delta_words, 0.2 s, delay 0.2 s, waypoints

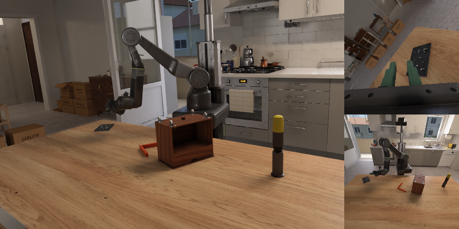R -416 359 1765, -58 31 76, 72 64 28, 22. Base. Camera 503, -2 23 97, 100 7 0

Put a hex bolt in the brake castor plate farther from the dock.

R left 16 down 29 away 41 tipaway 9 ccw 9 tipright 12 B500500500
